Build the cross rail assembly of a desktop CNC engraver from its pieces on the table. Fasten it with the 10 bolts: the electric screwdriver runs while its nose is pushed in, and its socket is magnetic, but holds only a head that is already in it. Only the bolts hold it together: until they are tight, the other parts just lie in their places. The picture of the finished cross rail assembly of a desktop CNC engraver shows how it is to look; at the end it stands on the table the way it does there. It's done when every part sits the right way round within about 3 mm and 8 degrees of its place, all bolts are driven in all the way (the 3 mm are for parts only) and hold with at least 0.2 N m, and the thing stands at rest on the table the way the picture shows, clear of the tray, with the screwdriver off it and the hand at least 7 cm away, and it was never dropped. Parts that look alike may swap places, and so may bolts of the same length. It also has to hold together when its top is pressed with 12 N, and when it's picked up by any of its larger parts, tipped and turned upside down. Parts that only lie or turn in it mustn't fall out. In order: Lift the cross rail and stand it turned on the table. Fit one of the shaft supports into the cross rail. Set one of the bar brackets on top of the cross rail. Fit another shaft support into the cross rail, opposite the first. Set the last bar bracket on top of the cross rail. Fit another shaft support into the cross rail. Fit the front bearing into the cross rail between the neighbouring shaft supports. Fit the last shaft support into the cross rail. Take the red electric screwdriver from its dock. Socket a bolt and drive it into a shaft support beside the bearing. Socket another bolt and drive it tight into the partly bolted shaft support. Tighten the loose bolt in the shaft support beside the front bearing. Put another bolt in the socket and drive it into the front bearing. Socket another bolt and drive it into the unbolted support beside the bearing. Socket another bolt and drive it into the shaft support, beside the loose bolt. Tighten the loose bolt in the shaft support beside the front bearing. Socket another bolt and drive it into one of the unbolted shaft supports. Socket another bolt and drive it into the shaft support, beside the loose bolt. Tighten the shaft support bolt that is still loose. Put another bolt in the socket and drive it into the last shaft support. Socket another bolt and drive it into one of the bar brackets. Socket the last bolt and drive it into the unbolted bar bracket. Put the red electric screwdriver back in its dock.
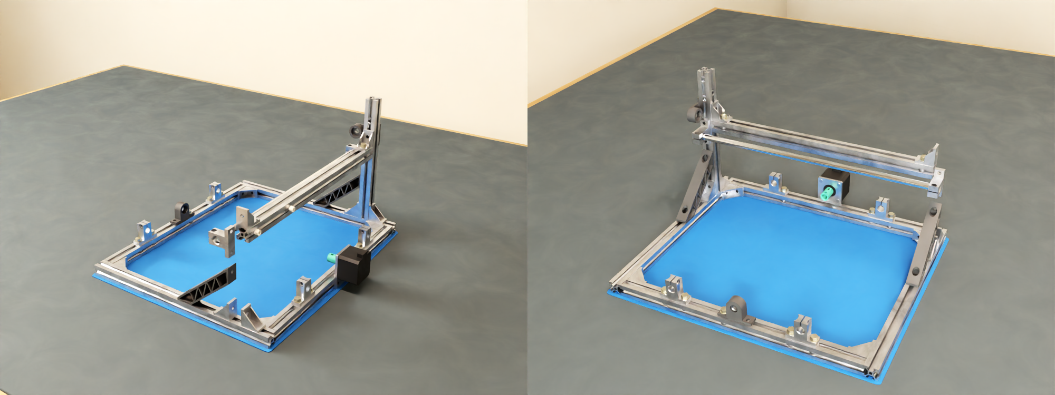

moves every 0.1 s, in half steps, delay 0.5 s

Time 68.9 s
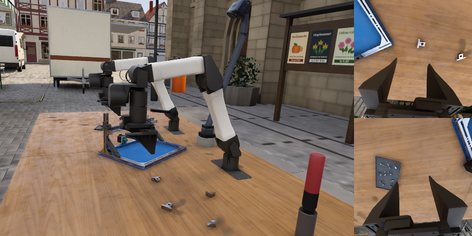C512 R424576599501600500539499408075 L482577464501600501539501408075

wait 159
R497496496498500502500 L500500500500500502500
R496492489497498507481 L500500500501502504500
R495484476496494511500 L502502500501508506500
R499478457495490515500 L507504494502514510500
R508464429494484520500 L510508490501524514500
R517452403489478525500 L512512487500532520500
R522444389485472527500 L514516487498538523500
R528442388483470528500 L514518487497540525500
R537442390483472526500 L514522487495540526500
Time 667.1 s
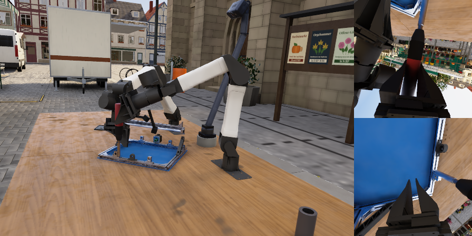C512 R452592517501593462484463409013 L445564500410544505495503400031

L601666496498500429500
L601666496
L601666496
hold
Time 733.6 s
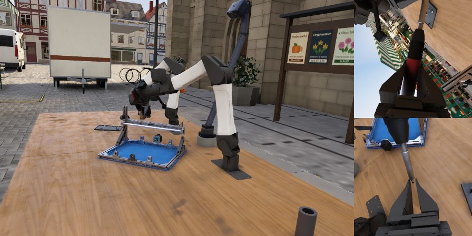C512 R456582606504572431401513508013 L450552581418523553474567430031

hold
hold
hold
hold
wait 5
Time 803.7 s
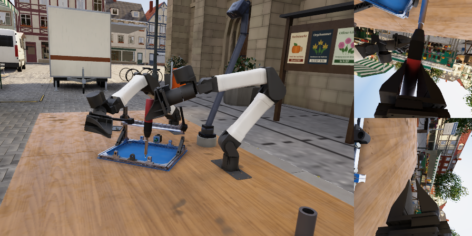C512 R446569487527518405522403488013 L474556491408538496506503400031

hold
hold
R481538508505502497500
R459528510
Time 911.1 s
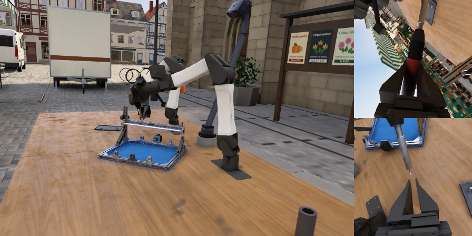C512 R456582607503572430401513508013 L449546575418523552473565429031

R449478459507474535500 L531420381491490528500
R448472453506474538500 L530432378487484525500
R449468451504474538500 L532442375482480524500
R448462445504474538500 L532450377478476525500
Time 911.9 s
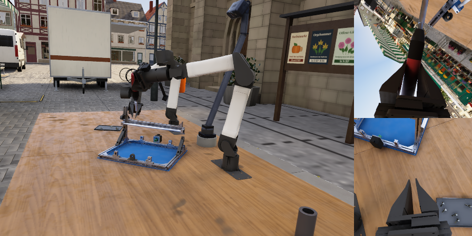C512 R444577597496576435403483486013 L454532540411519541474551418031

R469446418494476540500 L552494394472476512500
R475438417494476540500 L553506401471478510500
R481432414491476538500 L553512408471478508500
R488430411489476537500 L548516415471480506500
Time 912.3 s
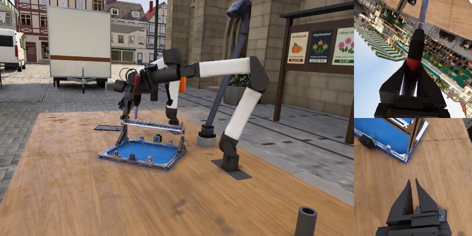C512 R436569587489574433412462472013 L461534519406524525484535408031

R497430407487476537500 L540512427475482507500
R511430402485474536500 L523504444480486512500
R522434396484472534500 L509494463487490517500
R533446391485472527500 L498486480
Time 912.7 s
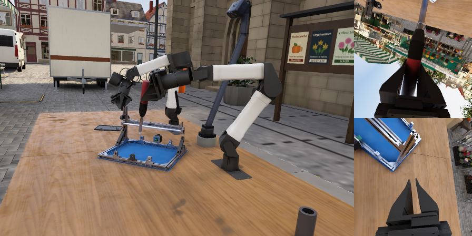C512 R432560573483568429428442462013 L471542501405531507498518402031

R542462387486470523500 L489474488
R550484386489470517500 L486466493
R552506385490470512500
R557522388493472507500 L489466496
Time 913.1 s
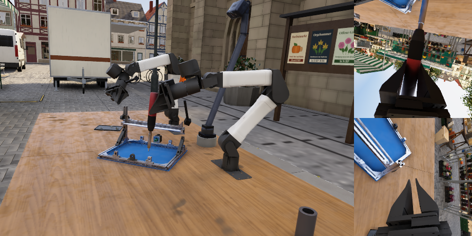C512 R433549558482558421448426458013 L479552490407537494508505400031

R562532394495472505500
R569536396497474505500
R573542399496474503500
R578548403496474503500
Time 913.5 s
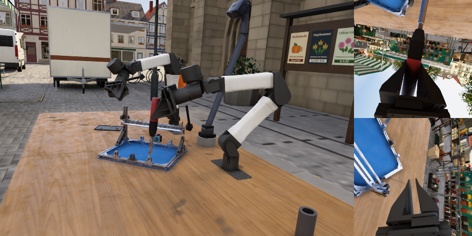C512 R441544539490551414465418456013 L479554488407536493509504400031

R580556410498476500500
R580566421502478498500
R580578433505480497500
R581592447511482494500
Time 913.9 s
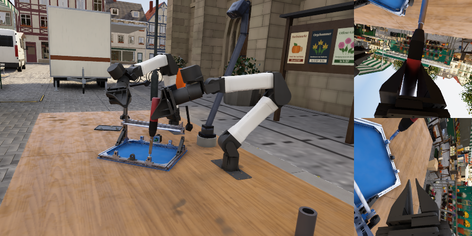C512 R452550522503548412475416453013 L480554488407536493509504400031

R579604457515482493500
R571610467515484493500
R560608476515488493500
R547592482511492496500
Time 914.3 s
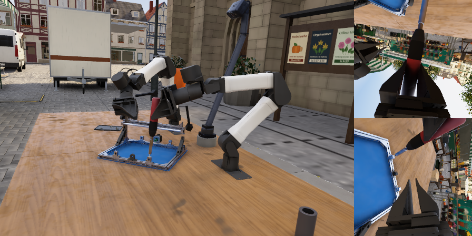C512 R466560508516548414481416449013 L480554488407535493509504400031

R536576489509494496500
R521556494
R512542498508498498500
hold
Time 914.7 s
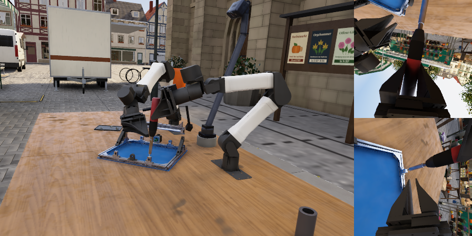C512 R479577501527554420484421441013 L480554488407535493509504400031

hold
hold
hold
hold
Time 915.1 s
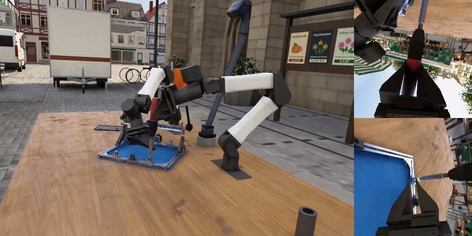C512 R485586499531556423485423438013 L480554488407535493509504400031

hold
hold
hold
hold
hold
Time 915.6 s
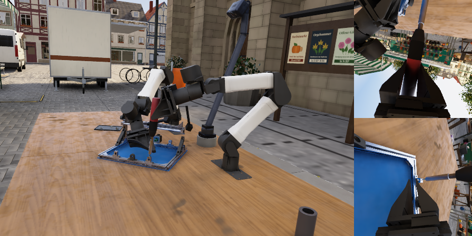C512 R485587499531557424485424437013 L480554488407535493509504400031

hold
hold
hold
hold
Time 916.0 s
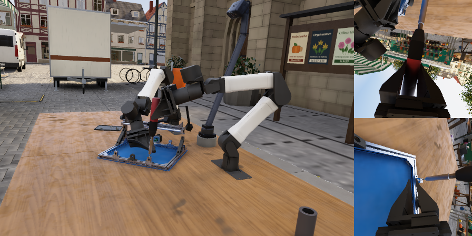C512 R485587499531557424485424437013 L480554488407535493509504400031

hold
hold
hold
hold
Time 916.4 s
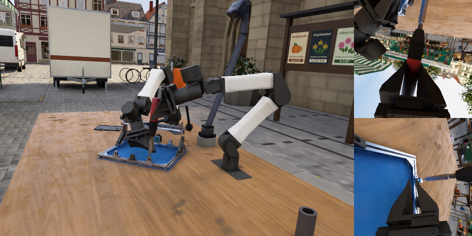C512 R485587499531557424485424437013 L480554488407535493509504400031

hold
hold
hold
hold
hold
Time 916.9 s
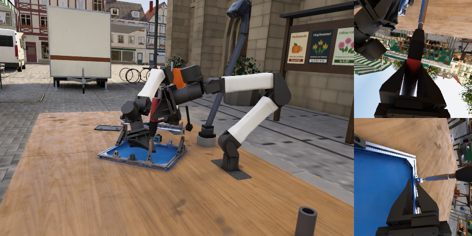C512 R485587499531557424485424437013 L480554488407535493509504400031

hold
R502506500502500500500 L494470499498500519500
R502500500500500500500 L498474500
R502500500
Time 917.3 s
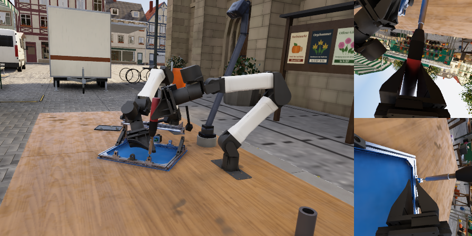C512 R485587499531557424485424437013 L479554488407535493509504400031

L494476499499500515500
hold
R502500500 L492474500
hold
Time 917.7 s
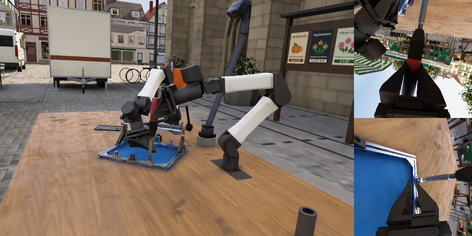C512 R485587499531557424485424437013 L480554489406534493509504400031

hold
hold
hold
hold
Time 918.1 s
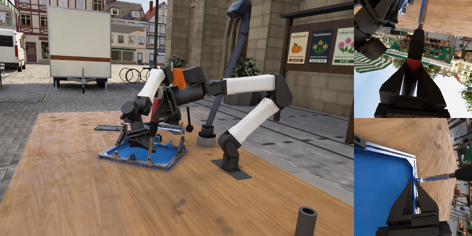C512 R485587499531557424485424437013 L480554489406533493509504400031

hold
hold
hold
hold
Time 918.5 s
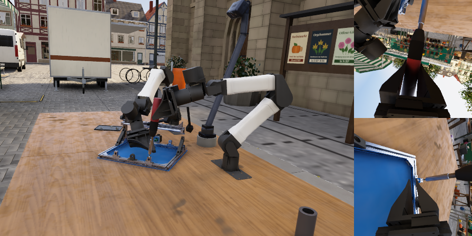C512 R485587499531557424485424437013 L480554489406533493509504400031

hold
hold
hold
hold
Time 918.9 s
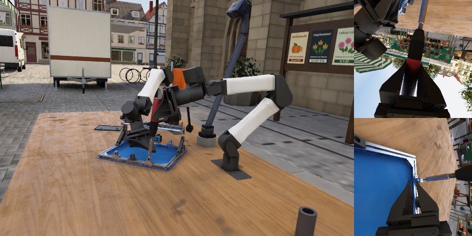C512 R485587499531557424485424437013 L480554489406533493509504400031

hold
hold
hold
L492476500
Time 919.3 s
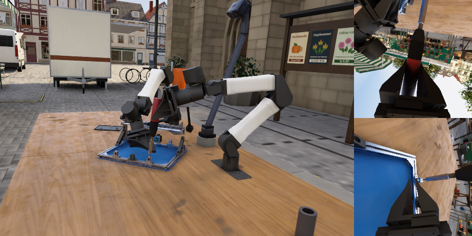C512 R485587499531557424485424437013 L480554489406533493509504400031

L492476500500500510500
L490476500500500508500
hold
hold
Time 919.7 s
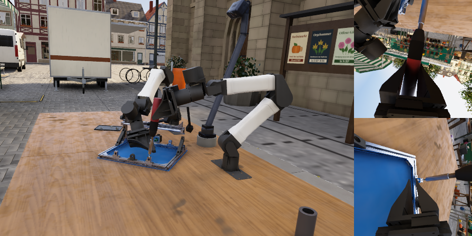C512 R485587499531557424485424437013 L480554489406533493509504400031

hold
hold
hold
hold
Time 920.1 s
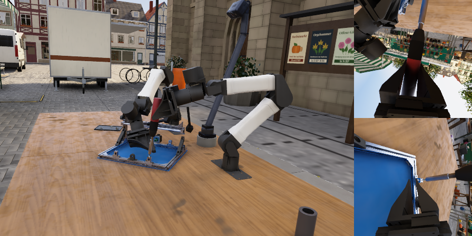C512 R485587499531557424485424437013 L480554489406533493509504400031

hold
hold
hold
hold
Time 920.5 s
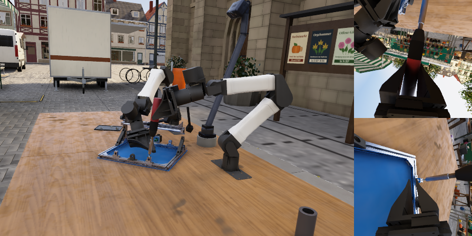C512 R485587499531557424485424437013 L480554489406533493509504400031

hold
hold
hold
hold
hold
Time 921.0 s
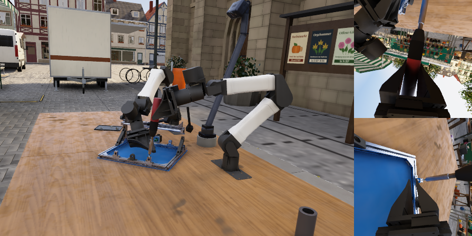C512 R485587499531557424485424437013 L480554489406533493509504400031

hold
hold
hold
hold
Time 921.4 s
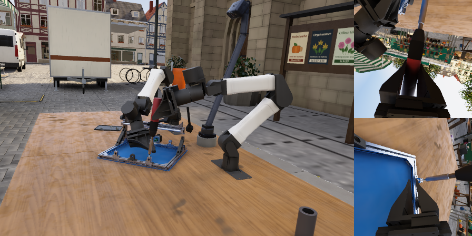C512 R485587499531557424485424437013 L480554489406533493509504400031

hold
hold
hold
L490478500
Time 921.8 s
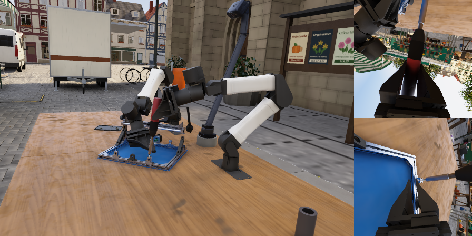C512 R485587499531557424485424437013 L480554489406533493509504400031

L490480500499500506500
hold
hold
hold
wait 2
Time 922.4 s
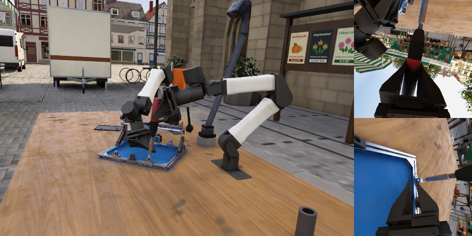C512 R485587499531557424485424437013 L480554489406533493509504400031

hold
hold
hold
hold
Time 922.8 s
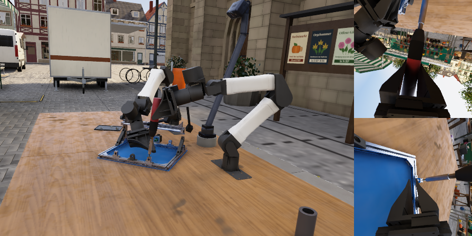C512 R485587499531557424485424437013 L480554489406533493509503400031

hold
hold
hold
hold
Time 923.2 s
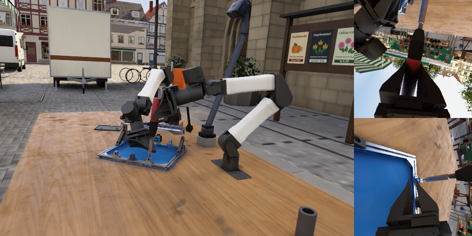C512 R485587499531557424485424437013 L480554489406533493509503400031

hold
hold
hold
hold
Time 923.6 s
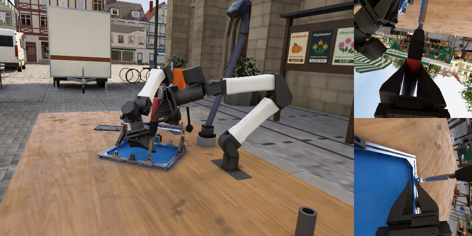C512 R485587499531557424485424437013 L480554489406533493509503400031

hold
hold
hold
hold
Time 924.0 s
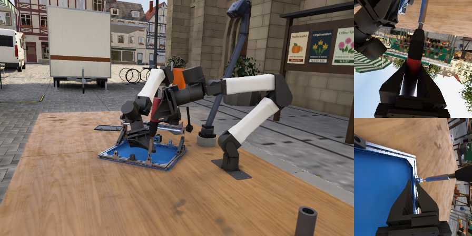C512 R485587499531557424485424437013 L480554489406533493509503400031

L492478500500500508500
hold
hold
hold
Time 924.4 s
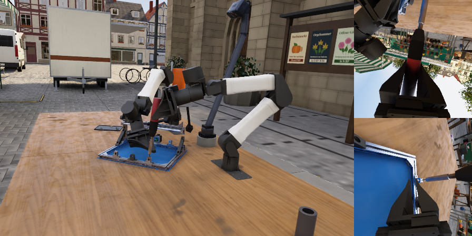C512 R485587499531557424485424437013 L480554489406533493509503400031

hold
hold
hold
hold
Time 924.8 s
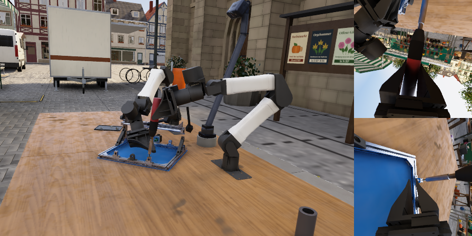C512 R485587499531557424485424437013 L480554489406533493509504400031

hold
hold
hold
hold
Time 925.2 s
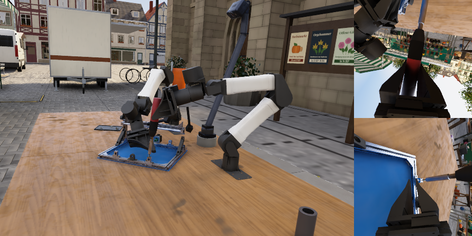C512 R485587499531557424485424437013 L480554489406533493509504400031

hold
hold
hold
hold
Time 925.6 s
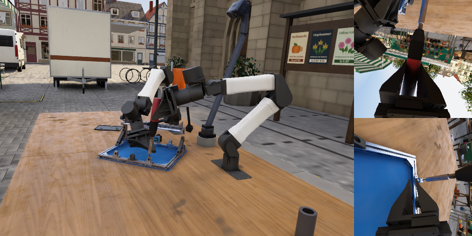C512 R485587499531557424485424437013 L480554489406533493509504400031

hold
hold
hold
hold
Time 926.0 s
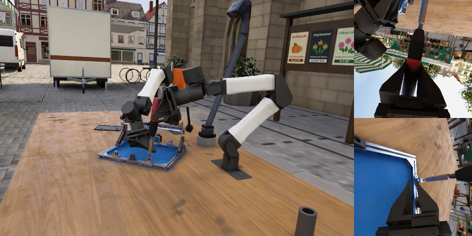C512 R485587499531557424485424437013 L480554489406533493509504400031

hold
hold
hold
hold
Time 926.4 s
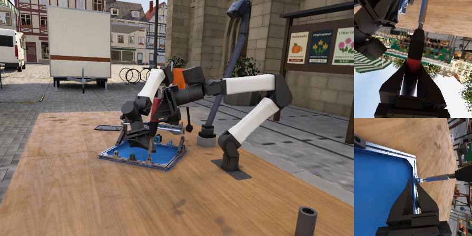C512 R485587499531557424485424437013 L480554489406533493509504400031

hold
hold
hold
hold
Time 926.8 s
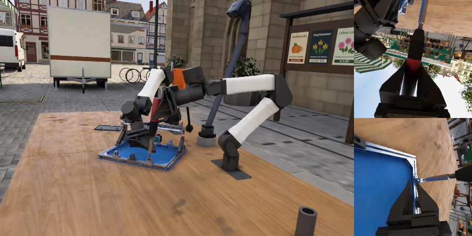C512 R485587499531557424485424437013 L480554489406533493509504400031

hold
hold
hold
hold
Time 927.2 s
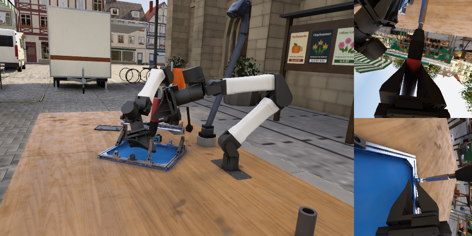C512 R485587499531557424485424437013 L480554489406533493509504400031

hold
hold
hold
hold
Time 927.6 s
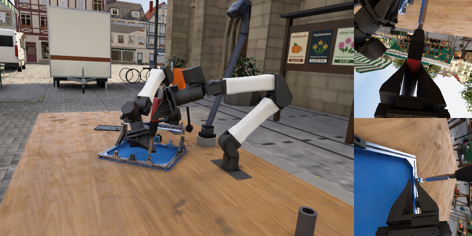C512 R485587499531557424485424437013 L480554489406533493509504400031

hold
hold
hold
hold
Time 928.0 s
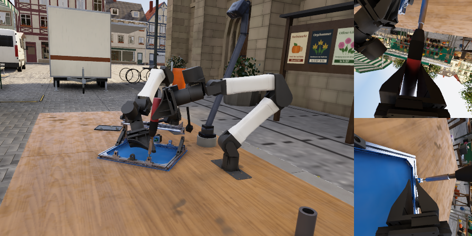C512 R485587499531557424485424437013 L480554489406533493509504400031

hold
hold
hold
hold
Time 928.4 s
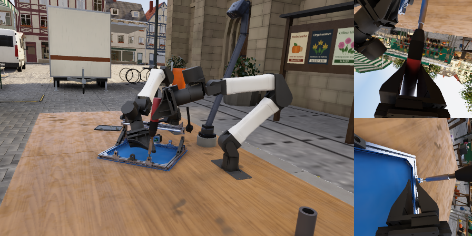C512 R485587499531557424485424437013 L480554489406533493509504400031

hold
L492480502499500506500
hold
hold
